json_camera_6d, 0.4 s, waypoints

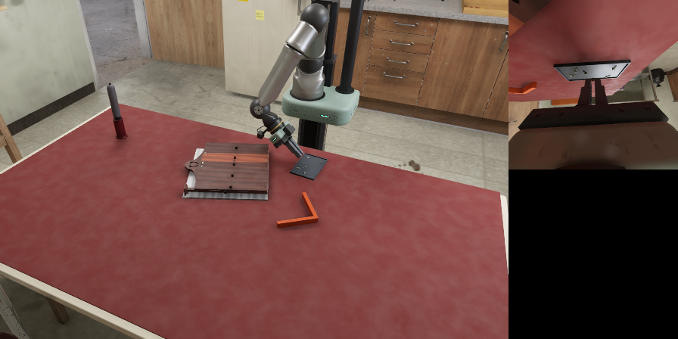R 169 -61 1474, 66 74 14, 43 -52 73, 6. Base. Camera 1616, 0 -81 -58
{"arm": {"position": [0.169, -0.061, 1.474], "rotation": [-0.613, 0.424, 0.667, 0.434, -0.525, 0.732], "gripper": 0.006}, "base": [0.000, 0.000, 0.000]}

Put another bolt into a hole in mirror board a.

{"arm": {"position": [0.048, -0.060, 1.399], "rotation": [-0.889, 0.205, 0.408, 0.231, -0.568, 0.790], "gripper": 0.000}, "base": [0.000, 0.000, 0.000]}
